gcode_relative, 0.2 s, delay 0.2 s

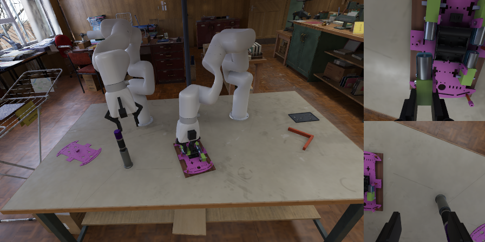R 520 -259 295, 14 10 -99, 35 -93 -5, 60. L 492 -18 120, 8 -6 -99, -35 93 -9, 18. Camera 1165 10 724, -83 -6 -55, -2 100 -8

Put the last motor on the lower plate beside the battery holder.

T1 G91 G1 X-18.8 Y-26.7 Z-6.4 A-1.4 B2.4 C-13.1 S59.9
T2 G91 G1 X-0.3 Y0.2 Z-4.2 A0.0 B-0.2 C-0.2 S0.4
